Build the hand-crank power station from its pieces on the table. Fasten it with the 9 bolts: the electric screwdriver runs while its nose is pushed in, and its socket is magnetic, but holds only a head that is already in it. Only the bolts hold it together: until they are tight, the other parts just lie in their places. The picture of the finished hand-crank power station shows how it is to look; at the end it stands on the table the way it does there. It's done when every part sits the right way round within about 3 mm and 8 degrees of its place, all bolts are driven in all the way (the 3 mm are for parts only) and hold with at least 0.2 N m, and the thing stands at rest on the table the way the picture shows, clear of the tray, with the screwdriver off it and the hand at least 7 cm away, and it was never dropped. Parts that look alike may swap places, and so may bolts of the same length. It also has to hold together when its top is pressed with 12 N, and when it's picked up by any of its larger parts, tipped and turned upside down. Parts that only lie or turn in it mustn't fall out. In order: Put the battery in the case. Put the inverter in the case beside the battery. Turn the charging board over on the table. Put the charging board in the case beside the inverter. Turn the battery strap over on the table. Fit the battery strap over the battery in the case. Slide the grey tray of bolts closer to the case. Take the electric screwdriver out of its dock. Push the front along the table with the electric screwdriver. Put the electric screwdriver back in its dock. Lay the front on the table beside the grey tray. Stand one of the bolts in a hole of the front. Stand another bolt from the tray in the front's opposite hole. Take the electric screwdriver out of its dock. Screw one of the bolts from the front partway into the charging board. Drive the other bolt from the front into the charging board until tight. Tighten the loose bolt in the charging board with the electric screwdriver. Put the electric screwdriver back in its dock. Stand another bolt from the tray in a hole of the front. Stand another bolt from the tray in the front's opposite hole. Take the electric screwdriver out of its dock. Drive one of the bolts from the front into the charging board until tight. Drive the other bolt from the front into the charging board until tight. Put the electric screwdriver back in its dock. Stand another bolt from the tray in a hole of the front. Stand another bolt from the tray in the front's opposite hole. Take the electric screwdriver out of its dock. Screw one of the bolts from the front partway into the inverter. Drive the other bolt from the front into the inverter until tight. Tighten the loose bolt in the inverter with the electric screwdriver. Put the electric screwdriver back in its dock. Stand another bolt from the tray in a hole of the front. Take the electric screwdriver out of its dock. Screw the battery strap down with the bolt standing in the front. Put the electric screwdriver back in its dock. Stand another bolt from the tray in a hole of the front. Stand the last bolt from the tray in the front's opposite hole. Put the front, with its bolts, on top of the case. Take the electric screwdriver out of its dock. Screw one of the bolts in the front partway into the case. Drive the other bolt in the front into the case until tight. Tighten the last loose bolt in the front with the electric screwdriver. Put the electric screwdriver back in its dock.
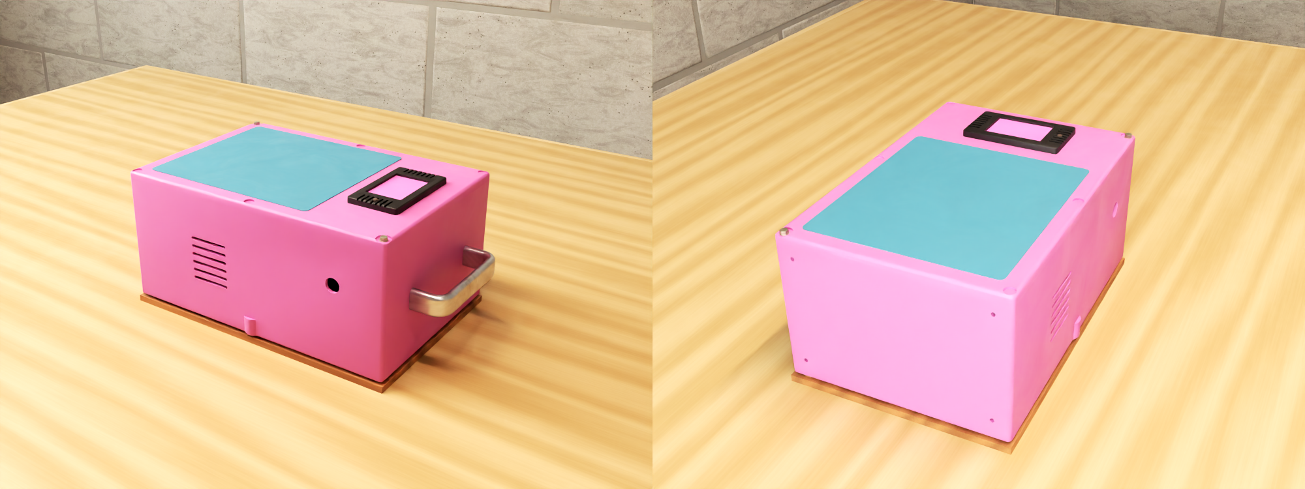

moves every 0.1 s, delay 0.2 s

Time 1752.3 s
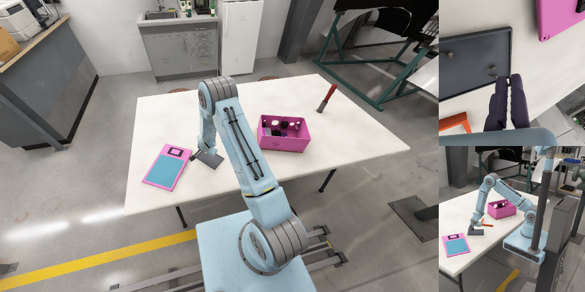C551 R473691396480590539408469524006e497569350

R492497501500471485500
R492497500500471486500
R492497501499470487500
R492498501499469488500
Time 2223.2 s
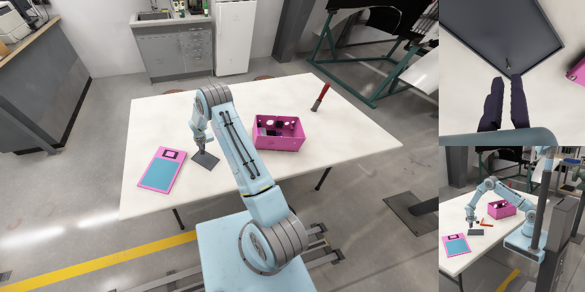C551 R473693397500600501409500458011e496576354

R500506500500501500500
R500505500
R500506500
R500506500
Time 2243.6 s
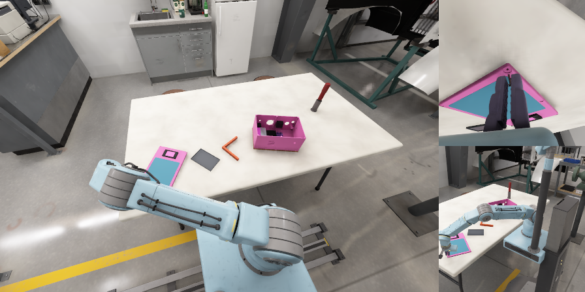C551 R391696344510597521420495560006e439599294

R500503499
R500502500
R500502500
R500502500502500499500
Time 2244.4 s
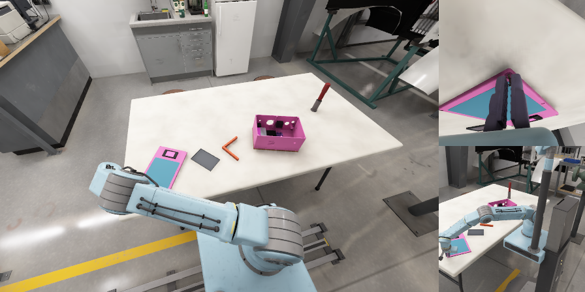C551 R391698344513596526420494560006e438602291

R499501500511500492500
R499501500512500492500
R500501499512500492500
R500502498510500493500
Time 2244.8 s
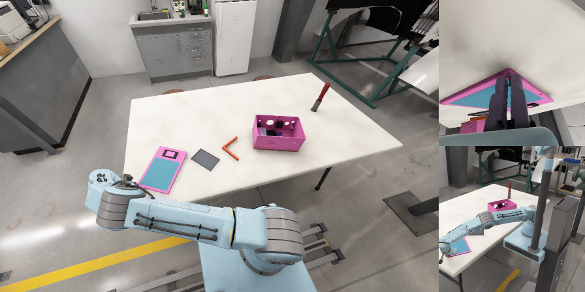C551 R391698344524588540420494559006e436610283

R499502499508500494500
R499502500506500495500
R499502500504500497500
hold
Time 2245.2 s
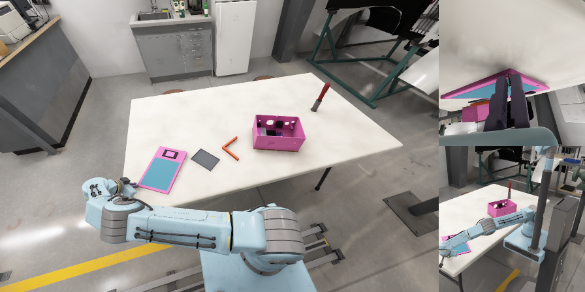C551 R390699343532580551419495559006e435619279

hold
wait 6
R500500501
R500498501499500501500
R499496501
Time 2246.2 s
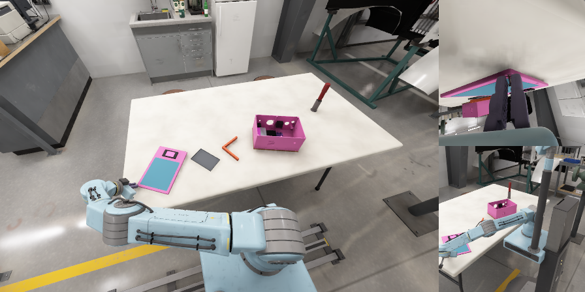C551 R390699343533579553419495558006e435620279

R500494501496500503500
R501493501490500507500
R502492501485500511500
R501492500483500512500
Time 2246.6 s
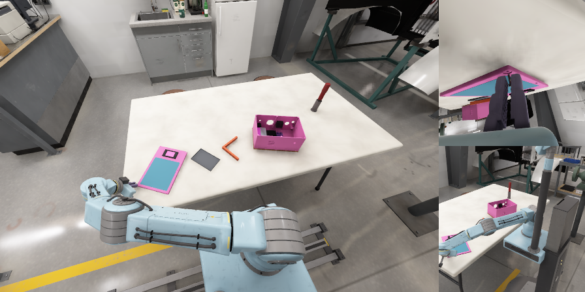C551 R390696344528584547419494559006e435613281

R501492501484500511500
R501492501485500511500
R500494500489500508500
R500497500494500504500
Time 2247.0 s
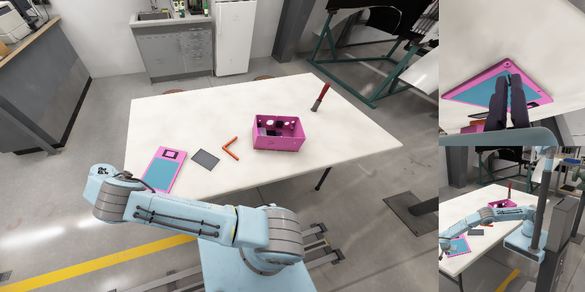C551 R391693344513596526420494560006e439598290

hold
R500500500
hold
hold
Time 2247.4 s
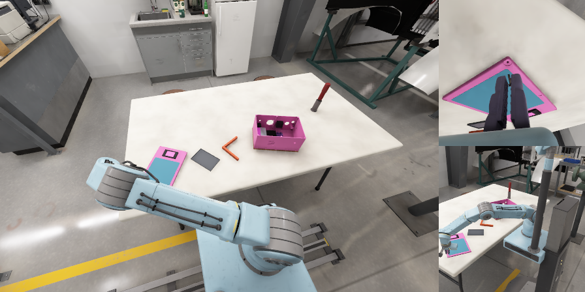C551 R391692344509597521421495560006e440596293

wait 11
R500501500
R500504500
R500506499
R500506499
R499505499
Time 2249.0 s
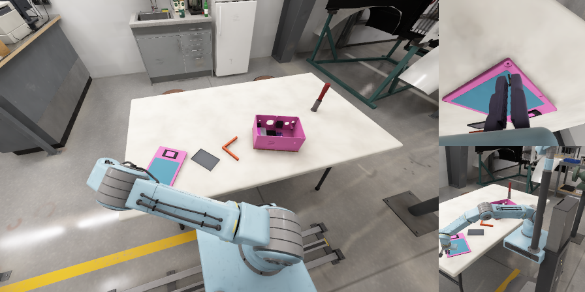C551 R391694344509597521421495560006e440597293

R499506500
R500506500
R500506500
R500505500
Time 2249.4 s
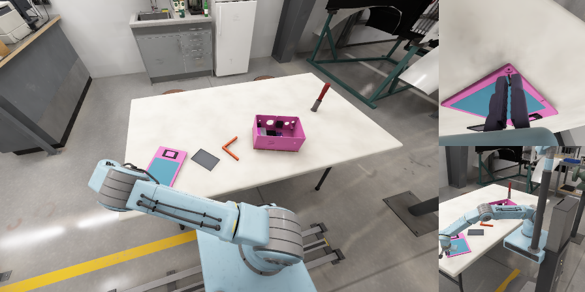C551 R391696344509597521420495560006e439599293

R500504500
R501503500
R501502500
R500502500
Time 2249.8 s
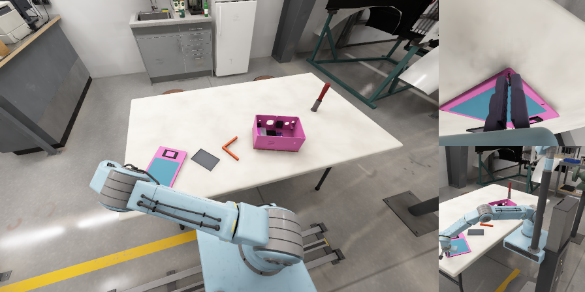C551 R391698344509597521420495560006e439600294

R500502501502500499500
R500501501505500498500
R500501500507500496500
R500501499508500494500
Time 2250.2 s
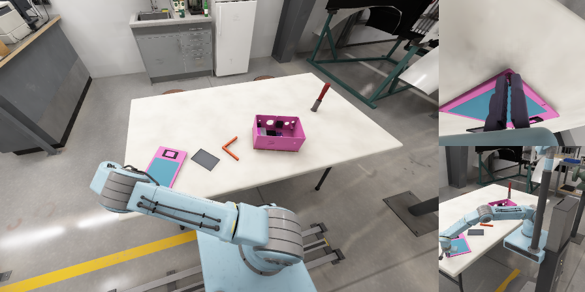C551 R391698344511596524420494560006e438601292

R500501499509500493500
R499501499511501492500
R499501499511500492500
R499501498511500492500
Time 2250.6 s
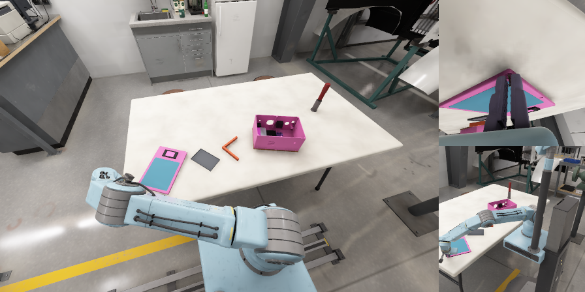C551 R391699344520591537420494560006e436608285

R500500499510500493500
R500501499509500493500
R499501499507500495500
R499502499
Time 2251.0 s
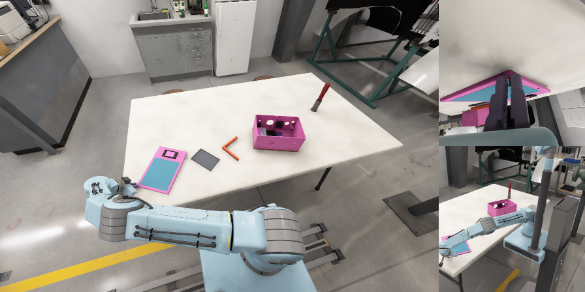C551 R391699343530581550419494559006e435617279

R499501499501500499500
hold
R500500500
hold
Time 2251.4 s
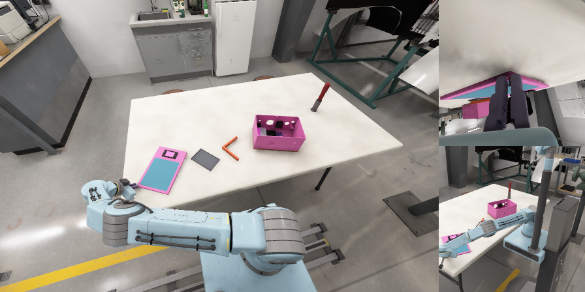C551 R390699343532579552419494559006e435620279

hold
hold
R500500500500500500514
R500500500500500500505
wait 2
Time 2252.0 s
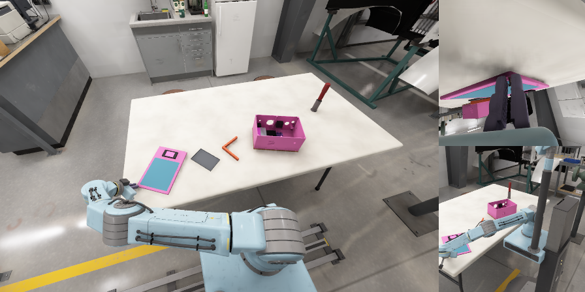C551 R390699343532579552419494559009e435620279

hold
hold
hold
R499499500
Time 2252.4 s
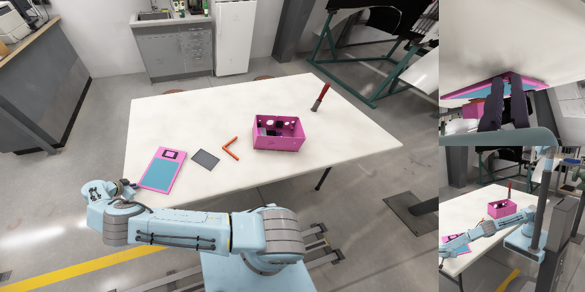C551 R390699343532579552419494559011e435620279

R498498500
R497496499
R498494498
R498492498
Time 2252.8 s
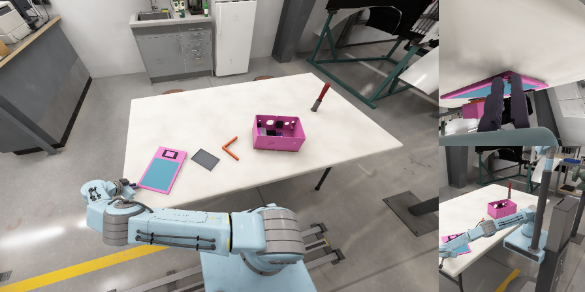C551 R390699343532579552419494559011e435620279

R499489498
R499486498
R499484497
R499490498
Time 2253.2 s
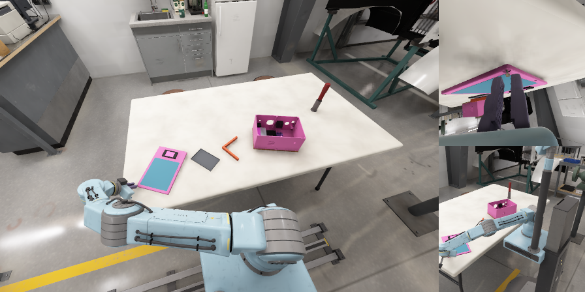C551 R389694342532579552419494559011e435616278

hold
R500500500
hold
hold
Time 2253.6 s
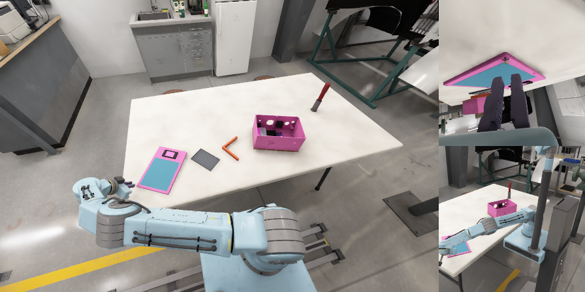C551 R389691341532579552419494559011e435614277

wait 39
R502500503498497499503
R507500508494491497500
R513499515489485494506
R517497521485478492500
R520498525483474491506
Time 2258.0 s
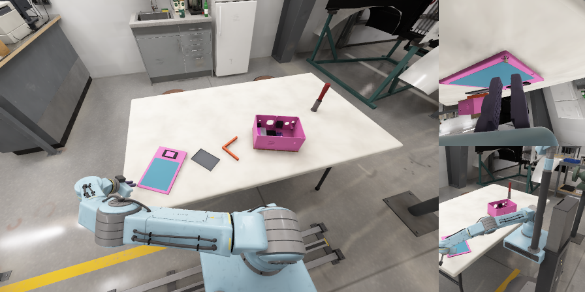C551 R391691344530581550414500551018e435609280

R520498525483472491500
R520498525483471492507
R521498525484470493500
R522498526484470494506
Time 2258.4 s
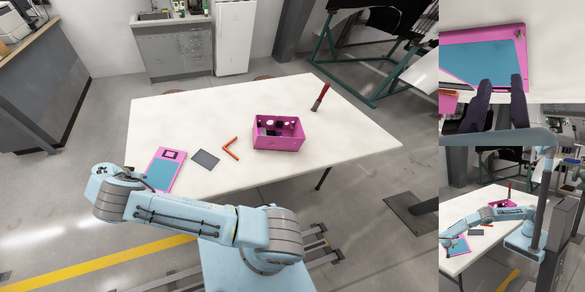C551 R399690354524589540403520512033e440597294

R521498525485470495500
R521498525486469496507
R521499524486468497500
R521499525487468498506
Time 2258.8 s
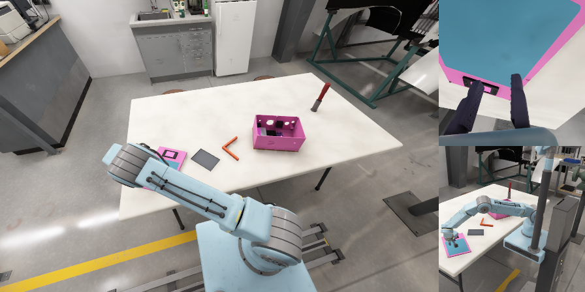C551 R409690365516595528411526463043e449588313

R522497526487467500500
R522496526488467501507
R521498526490468502500
R517501521491473502500
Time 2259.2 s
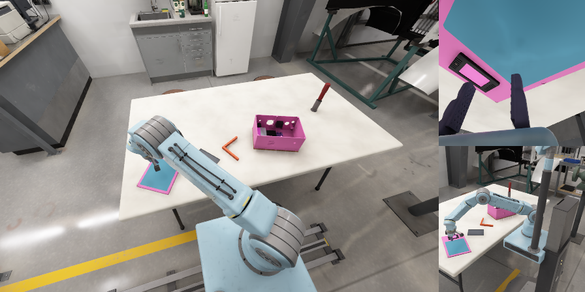C551 R418689376507599515440516421057e463584332

R513506516494480502500
R507509509497488501500
hold
R500501501499499500505
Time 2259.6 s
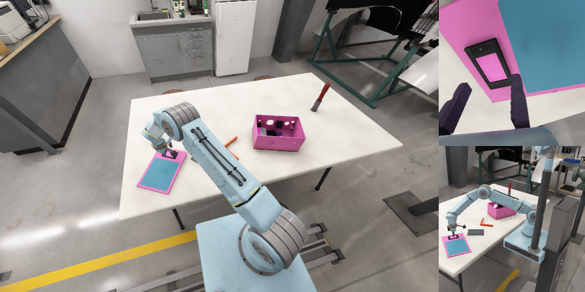C551 R425691385501600505473505404058e472587343

hold
hold
R500500499500501500496
hold
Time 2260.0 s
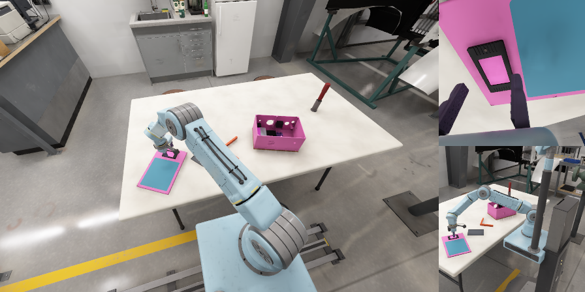C551 R425691385501600504474505403063e473587343

hold
hold
hold
hold
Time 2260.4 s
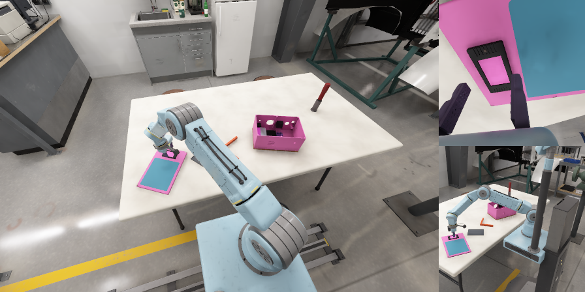C551 R425691385501600504474505404060e473587343

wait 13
R500502500
R500508501500499500500
R500512501
R500512501
R500509500
R500508500
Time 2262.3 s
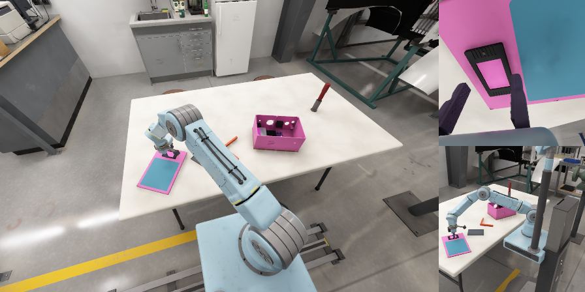C551 R425695385501600504475504403060e472590344

R500508500
hold
hold
hold
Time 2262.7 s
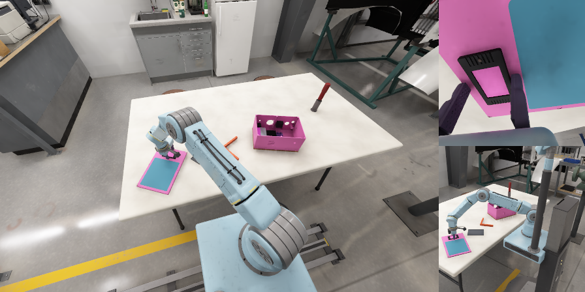C551 R425698385501600504474505403060e472592344

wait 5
R500500500500500500460
R500500500500500500490
R500500500500500500490
R500500500500500500460
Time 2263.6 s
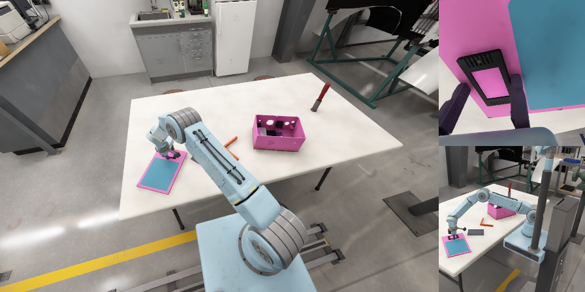C551 R425698385501600505474505403050e472592344

R500500500500500500460
R500500500500500500490
R500500500500500500490
R500500500500500500490
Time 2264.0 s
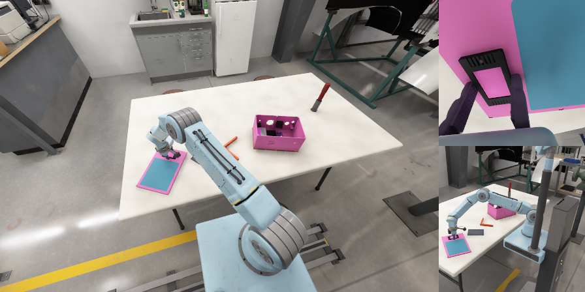C551 R425698385501600505474505403048e472592344

hold
hold
hold
hold
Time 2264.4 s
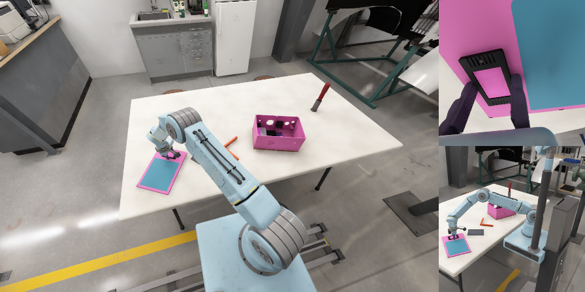C551 R425698385501600505474505403047e472592344

hold
hold
hold
hold
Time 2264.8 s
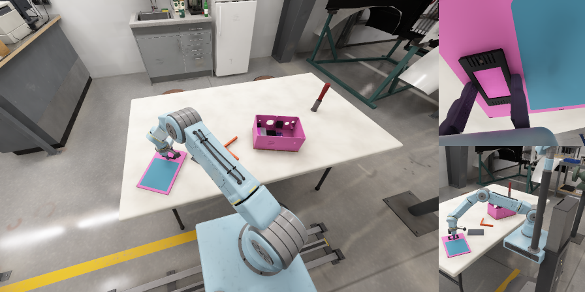C551 R425698385501600505475505403047e472592344

hold
hold
hold
hold
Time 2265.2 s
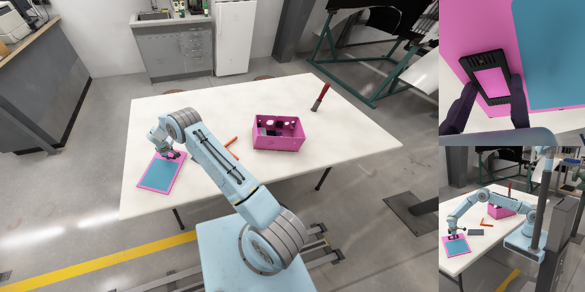C551 R425698385501600505475505403047e472592344

hold
hold
hold
hold
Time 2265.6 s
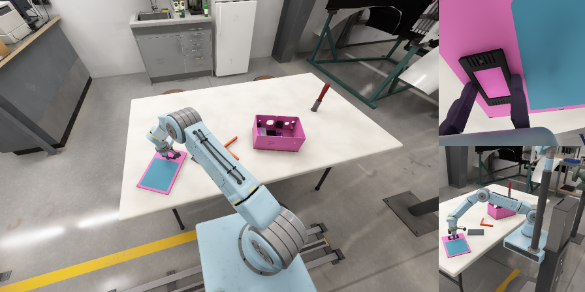C551 R425698385501600505475505403047e472592344

hold
hold
hold
hold
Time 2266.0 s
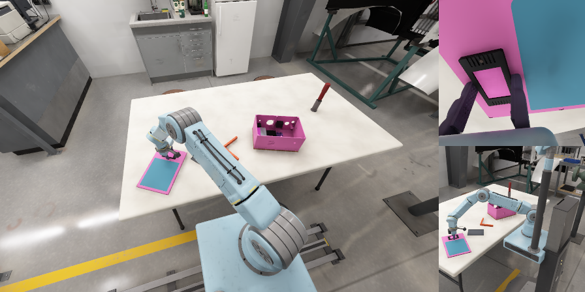C551 R425698385501600505475505403047e472592344

hold
hold
hold
hold
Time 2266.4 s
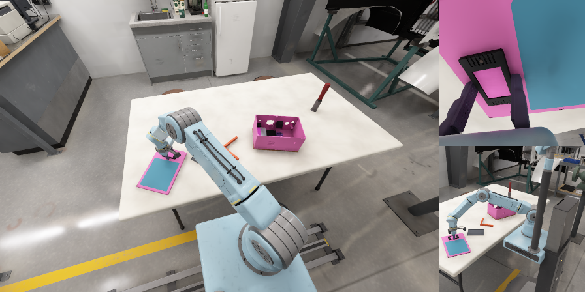C551 R425698385501600505474505403047e472592344

hold
hold
hold
hold
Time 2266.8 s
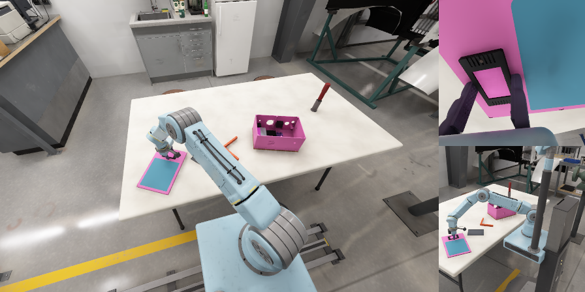C551 R425698385501600505474505403047e472592344

hold
hold
hold
hold
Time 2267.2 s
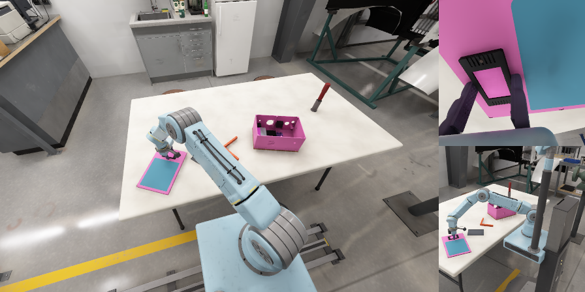C551 R425698385501600505474505403047e472592344

hold
R500498500
R499489500
R499479501499500500500
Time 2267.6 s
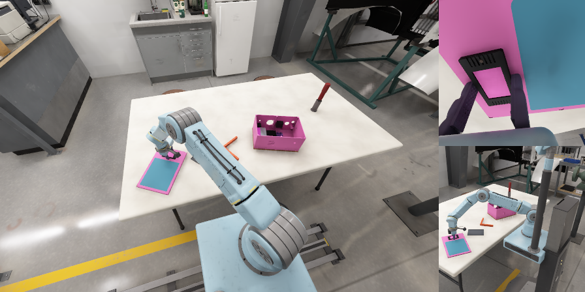C551 R425698385501600505474505403047e472592344

R503470501499501500500
R510468502499503500500
R527471503500507500500
R543479506500512501500
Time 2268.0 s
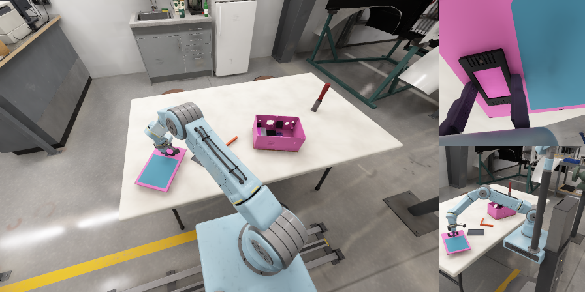C551 R427687386502600504473505404047e475584343

R552484508499514501500
R554487509499515501500
R553489508499514501500
R553490507499514500500
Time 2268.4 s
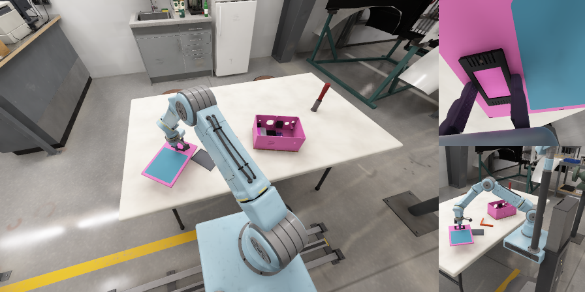C551 R447679389501600504454504411047e486570345

R553489508499515500500
R553489508499515501500
R552489508499515501500
R553489509499515500500
